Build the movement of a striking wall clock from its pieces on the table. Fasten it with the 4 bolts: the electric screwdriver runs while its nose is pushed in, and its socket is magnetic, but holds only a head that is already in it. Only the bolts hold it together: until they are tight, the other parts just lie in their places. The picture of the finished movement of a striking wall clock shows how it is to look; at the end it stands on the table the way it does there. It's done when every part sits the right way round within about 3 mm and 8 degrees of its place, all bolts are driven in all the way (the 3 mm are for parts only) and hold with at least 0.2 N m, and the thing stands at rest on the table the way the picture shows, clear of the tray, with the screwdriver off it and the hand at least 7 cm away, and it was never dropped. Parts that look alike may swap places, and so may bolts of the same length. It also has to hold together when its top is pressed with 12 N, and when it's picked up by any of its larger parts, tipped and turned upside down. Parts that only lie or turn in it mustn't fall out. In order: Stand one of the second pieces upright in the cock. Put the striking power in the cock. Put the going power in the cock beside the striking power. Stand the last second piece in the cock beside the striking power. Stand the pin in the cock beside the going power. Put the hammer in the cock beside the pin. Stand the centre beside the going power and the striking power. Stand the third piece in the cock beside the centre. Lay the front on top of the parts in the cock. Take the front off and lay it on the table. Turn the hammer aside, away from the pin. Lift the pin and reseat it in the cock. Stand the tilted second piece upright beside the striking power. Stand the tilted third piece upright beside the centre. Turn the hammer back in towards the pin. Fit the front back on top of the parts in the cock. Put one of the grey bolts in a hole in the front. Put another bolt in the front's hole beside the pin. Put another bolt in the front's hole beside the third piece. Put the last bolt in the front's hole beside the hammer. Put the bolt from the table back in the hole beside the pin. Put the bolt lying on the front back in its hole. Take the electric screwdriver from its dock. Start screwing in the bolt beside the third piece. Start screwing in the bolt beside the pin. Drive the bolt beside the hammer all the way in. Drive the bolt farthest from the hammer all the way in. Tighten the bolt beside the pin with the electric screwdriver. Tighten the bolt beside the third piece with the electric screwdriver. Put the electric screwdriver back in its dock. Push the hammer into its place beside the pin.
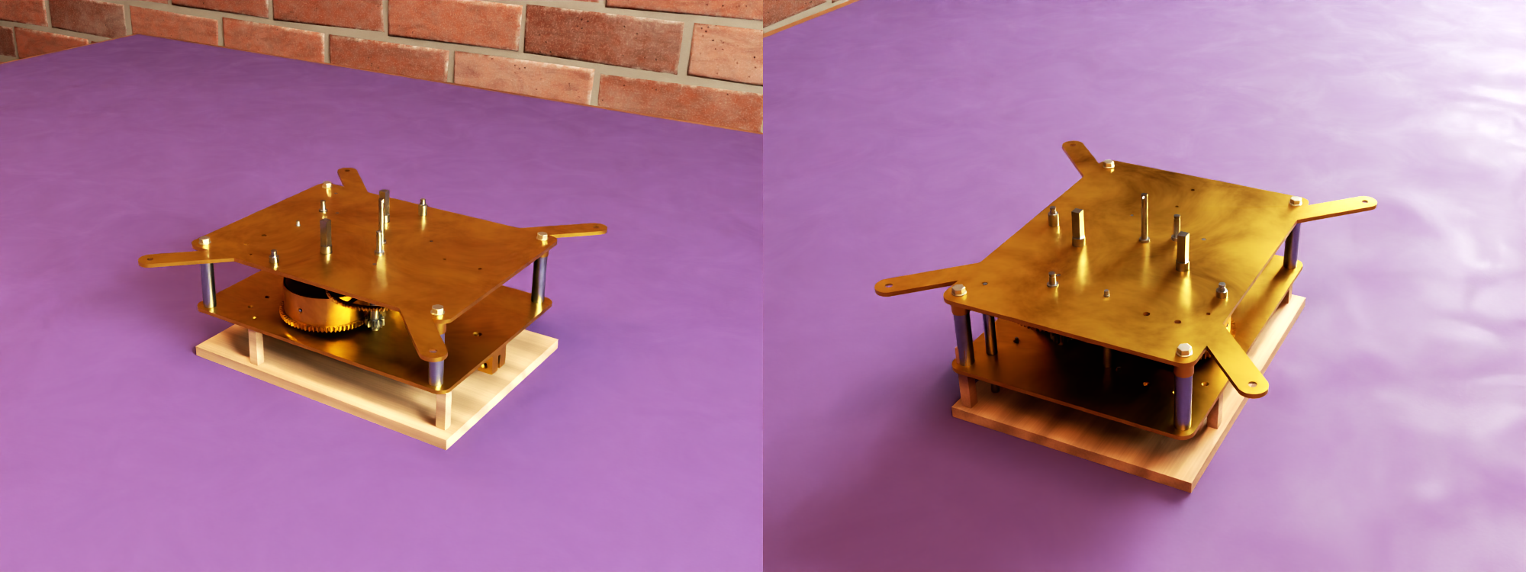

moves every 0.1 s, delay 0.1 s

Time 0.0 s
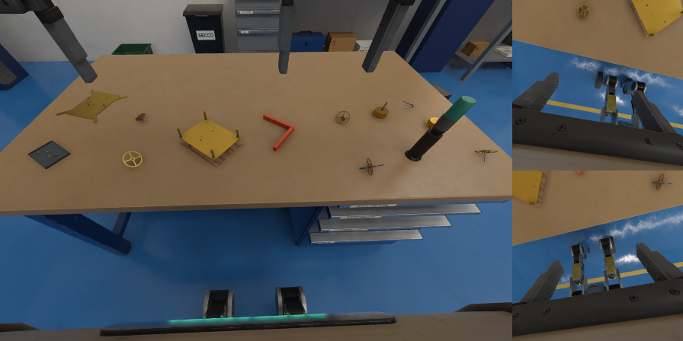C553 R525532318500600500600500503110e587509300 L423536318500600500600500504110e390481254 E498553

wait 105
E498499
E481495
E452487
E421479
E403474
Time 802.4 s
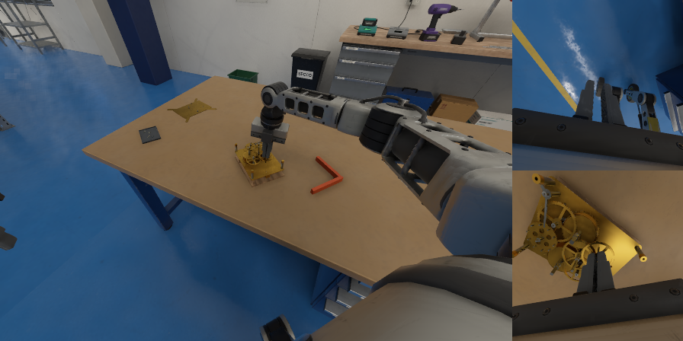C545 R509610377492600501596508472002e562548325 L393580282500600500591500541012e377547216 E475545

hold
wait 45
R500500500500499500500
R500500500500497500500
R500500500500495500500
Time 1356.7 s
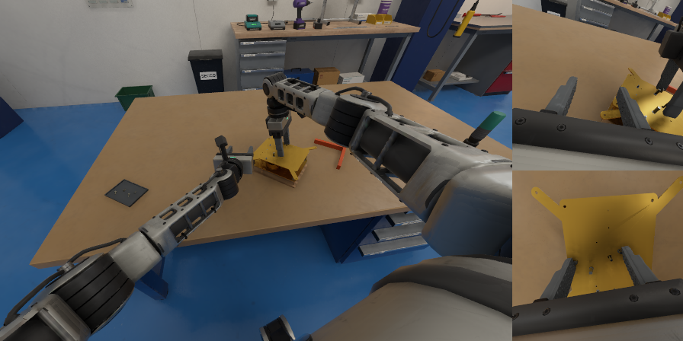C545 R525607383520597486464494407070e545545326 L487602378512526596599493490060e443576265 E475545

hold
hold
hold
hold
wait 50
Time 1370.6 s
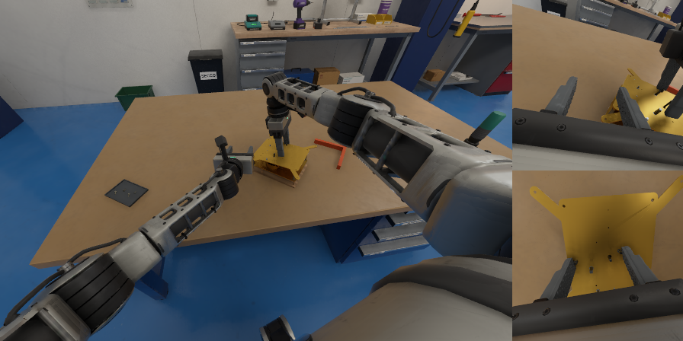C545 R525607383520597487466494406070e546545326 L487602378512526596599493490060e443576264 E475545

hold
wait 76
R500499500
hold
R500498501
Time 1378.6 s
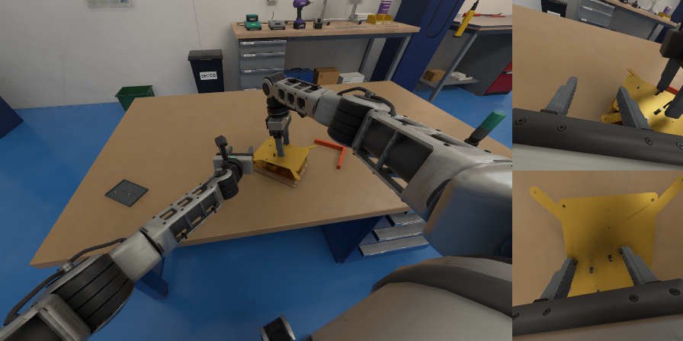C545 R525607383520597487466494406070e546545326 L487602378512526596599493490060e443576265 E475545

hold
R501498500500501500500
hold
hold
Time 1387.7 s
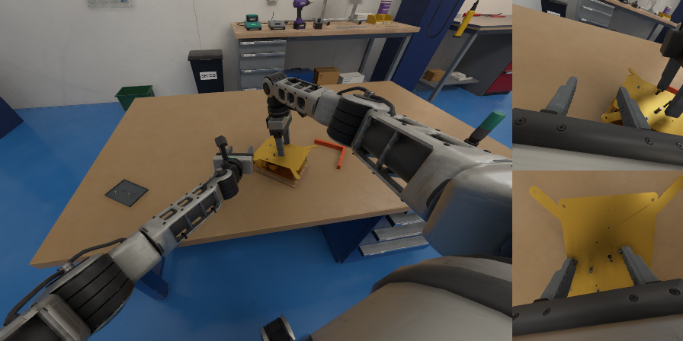C545 R526607383520597487465494406070e546545326 L487602378512526596599493490060e443576265 E475545

hold
hold
R499498499
hold
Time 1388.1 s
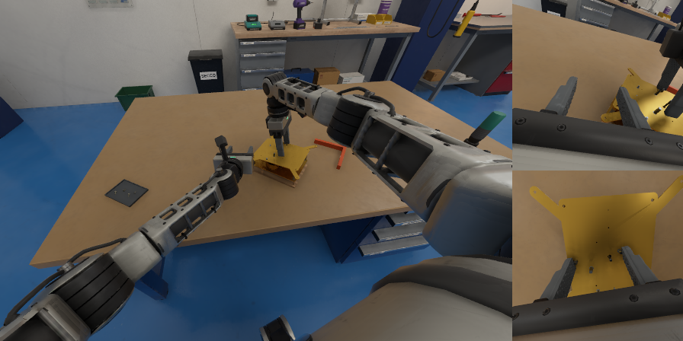C545 R525607383520597487465494406070e546545326 L487602378512526596599493490060e443576265 E475545

R499498499499501500500
hold
hold
hold
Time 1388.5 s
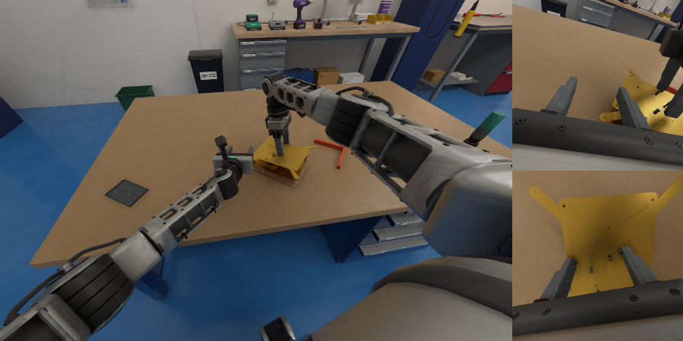C545 R525607383520597486464494407070e545545326 L487602378512526596599493490060e443576264 E475545

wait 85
R500499500
R500499500500501500500
hold
hold
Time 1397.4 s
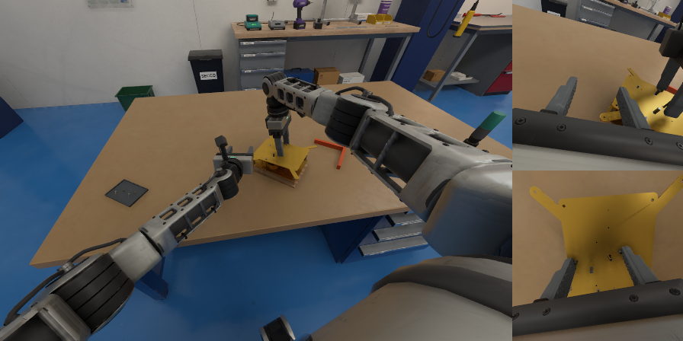C545 R525607383520597486464494407070e545545326 L487602378512526596599493490060e443576265 E475545

hold
R501498500
hold
hold
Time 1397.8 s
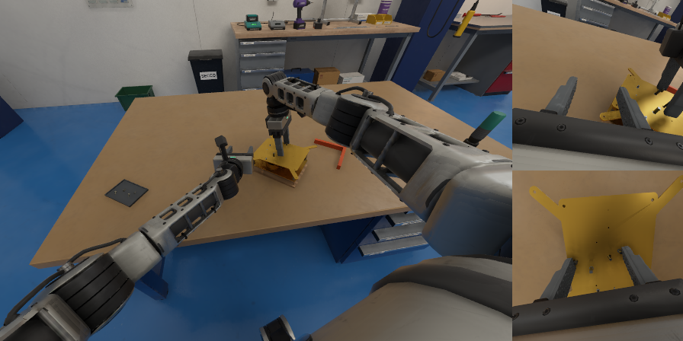C545 R525607383520597486463494407070e545545326 L487602378512526596599493490060e443576264 E475545

hold
hold
hold
hold
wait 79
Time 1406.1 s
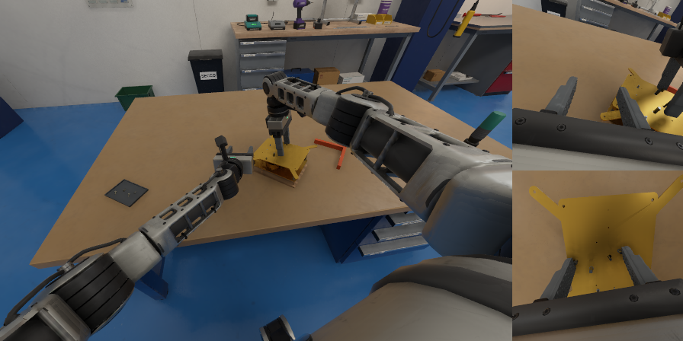C545 R525607383520597486463494407070e545545326 L487602378512526596599493490060e443576265 E475545

hold
R499499500
R499500500
R499501500
R500501499
R500501499
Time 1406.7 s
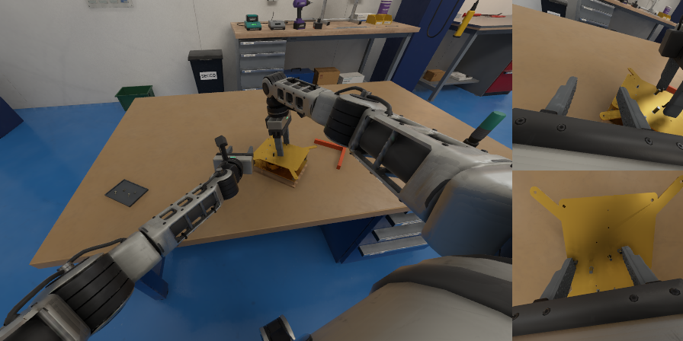C545 R525607383520597486463494407070e544545326 L487602378512526596599493490060e443576265 E475545

R500502499
hold
hold
hold
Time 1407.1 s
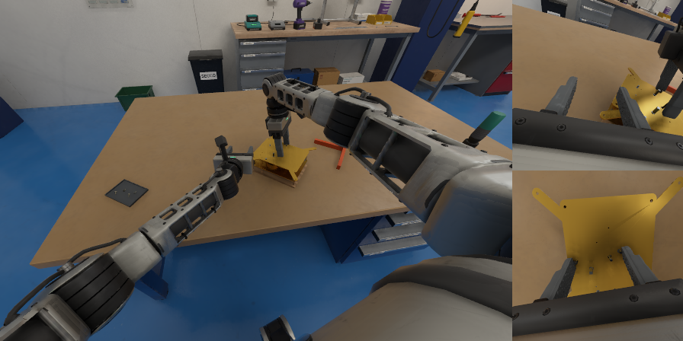C545 R525608383520597486463494407070e545545326 L487602378512526596599493490060e443576265 E475545

hold
hold
hold
hold
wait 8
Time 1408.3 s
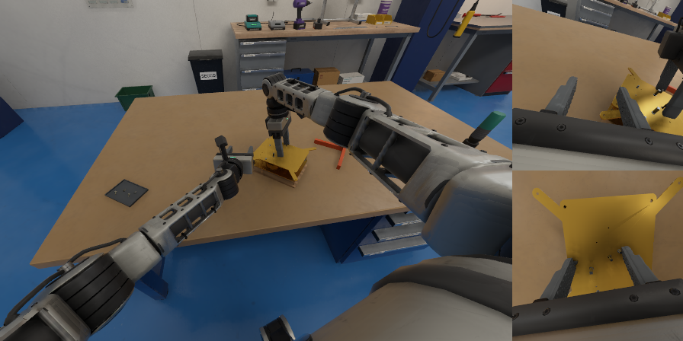C545 R525608383520597486463494407070e544545326 L487602378512526596599493490060e443576265 E475545

hold
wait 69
R501503500500500500514
R501503500500500500510
R500502500
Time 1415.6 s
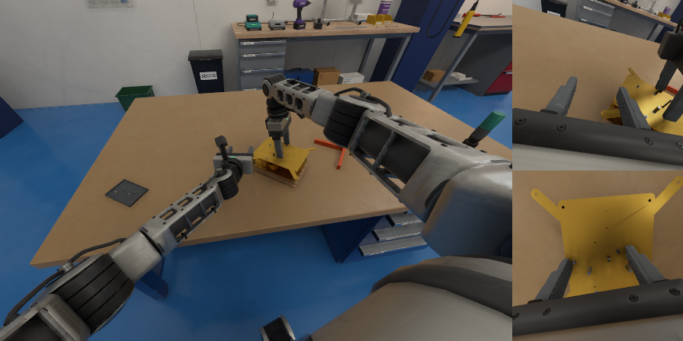C545 R525608383520597486463494407084e544545326 L487602378512526596599493490060e443576265 E475545

hold
hold
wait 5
R500500500
hold
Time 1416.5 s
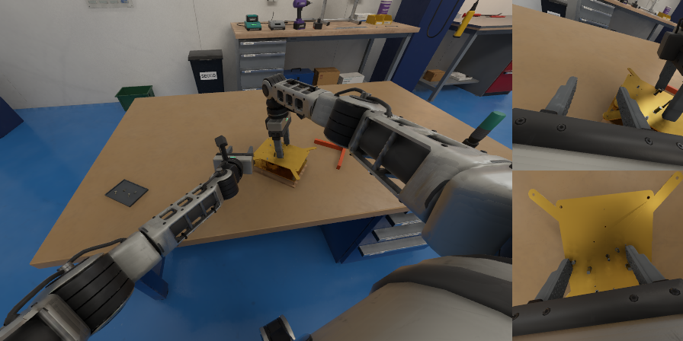C545 R525608383520597486463495407080e545545326 L487602378512526596599493490060e443576265 E475545

hold
hold
hold
hold
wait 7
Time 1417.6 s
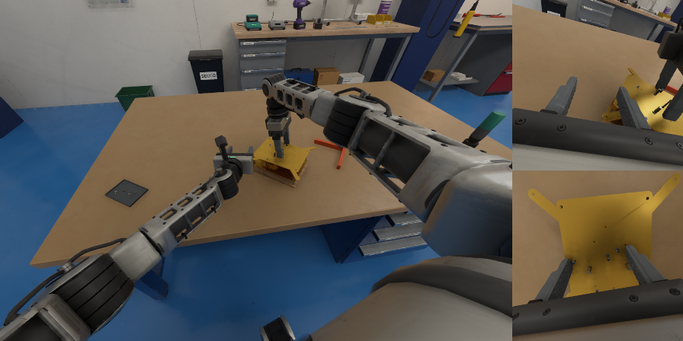C545 R525608383520597486463494407080e544545326 L487602378512526596599493490060e443576265 E475545

hold
hold
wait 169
R500500499500500500504
R501499500500500501500e507497502
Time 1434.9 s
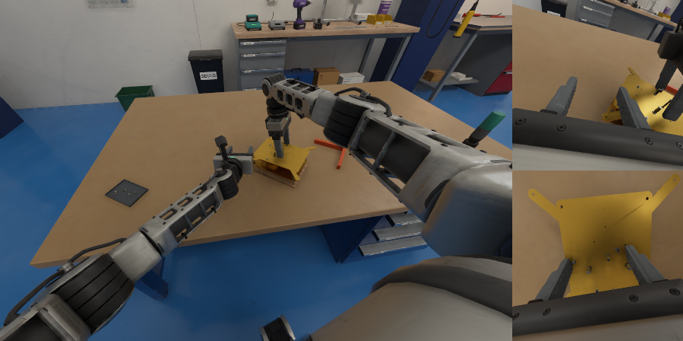C545 R525608383520597486463494407080e544545326 L487602378512526596599493490060e443576265 E475545

R501499500500500502500
R502499501502499503500
R501499500503499504500
R501500499503499505500
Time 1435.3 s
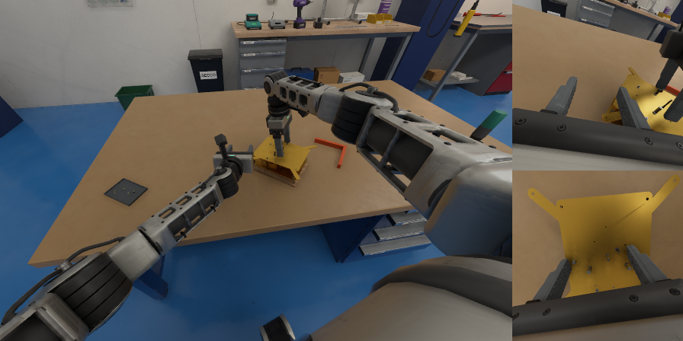C545 R525606383519597487464494407084e549544327 L487601378512526596599493490060e442575265 E475545

R500500500503499505500
R501500500503498505500
R501500500503498505500
R501500500503499505500
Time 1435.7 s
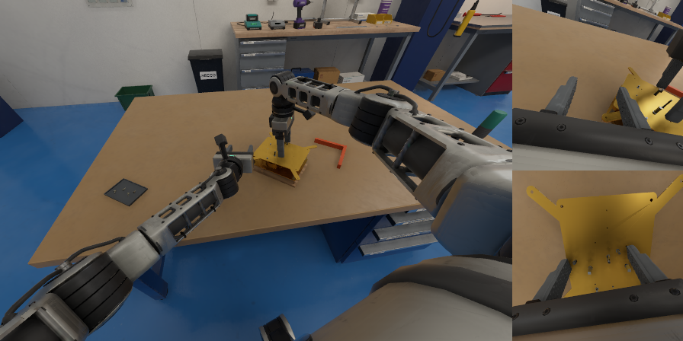C545 R526606383511599493467497406084e557545326 L487601378512526596599493490060e442575265 E475545

R501500500503499505500
R501500500503498505500
R501500500503499505500
R501500500502499503500
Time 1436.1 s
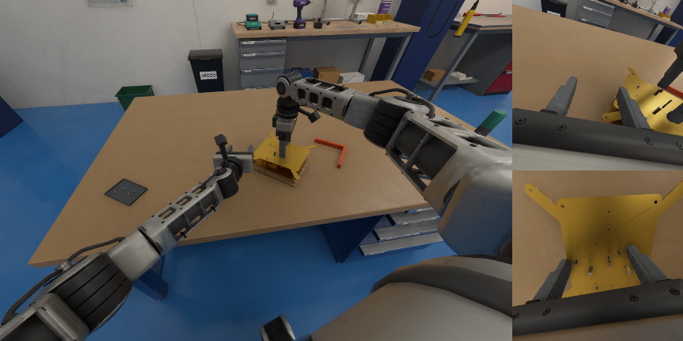C545 R526606383504600498469499405084e564545325 L487601378512526596599493490060e442576265 E475545

hold
hold
hold
hold
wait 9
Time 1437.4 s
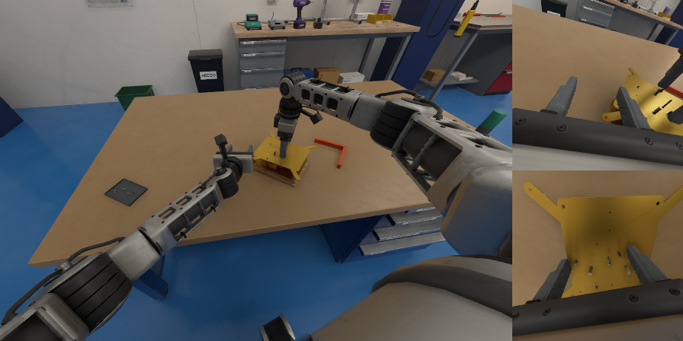C545 R526606383501600499470500405084e567546324 L487601378512526596599493490060e442576265 E475545

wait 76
R500500500500500500497
R499501501
R499502501501501500500
R500502501
